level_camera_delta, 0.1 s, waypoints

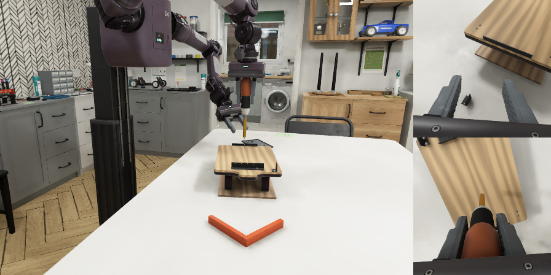R 128 120 972, 0 100 0, -95 0 32, 34. L 138 267 1204, 39 57 -72, -91 12 -40, 50. Base. Camera 395, 0 25 97, 100 -1 0

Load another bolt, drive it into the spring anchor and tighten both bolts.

R494504451499490500466 L508501496516504504500 B500500500
